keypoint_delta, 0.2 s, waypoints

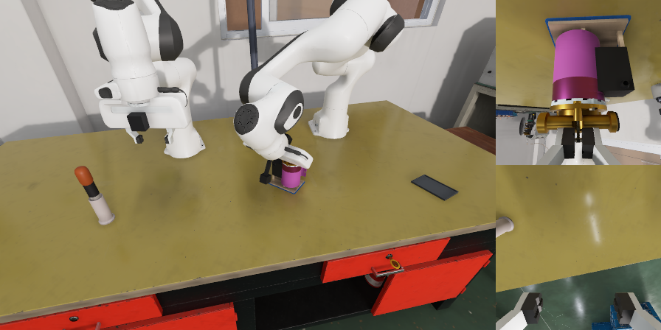R -245 273 533, 0 100 0, 100 0 -9, 64. L 105 422 657, 42 73 54, -78 -1 63, 6. Camera 563, -2 56 83, 100 4 0

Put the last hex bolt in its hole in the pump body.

R500500500 L500501500504500497496500503
